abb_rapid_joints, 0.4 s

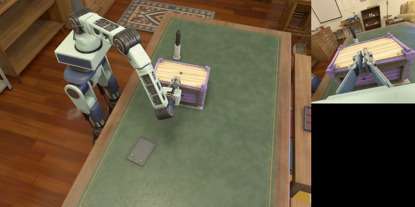R joints 29 73 1 73 56 96 28, 525 -3 964, -5 97 -23, 100 6 2, 6. Torso joints 448. Base. Camera 738 -1001 2000, -20 60 -77, 95 31 -1
MoveAbsJ [28.8,72.7,0.7,73.0,56.0,95.6,28.0], vmax, fine, tool0;
g_MoveTo 6.2;
Set_torso [447.6];
Set_base [0.0,0.0,0.0];

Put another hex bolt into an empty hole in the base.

MoveAbsJ [28.4,76.4,1.9,70.9,57.2,95.5,28.5], vmax, fine, tool0;
g_MoveTo 0.0;
Set_base [-0.1,0.2,0.0];
